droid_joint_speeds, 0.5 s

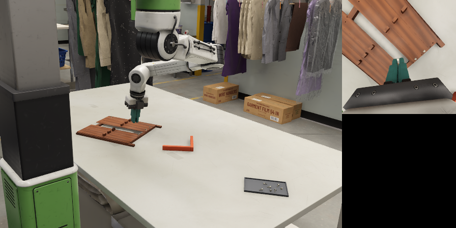R joints -9 77 -110 107 -117 66 43, 506 392 74, 4 21 -98, 99 -17 0, 6. Torso joints 448. Base. Camera -409 -952 644, 61 72 -32, 77 -64 3

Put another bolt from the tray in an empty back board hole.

[-0.50, -0.07, 0.13, -0.93, 0.59, -0.26, -1.71, 1.00, 0.000, 0.000, 0.000, 0.000]
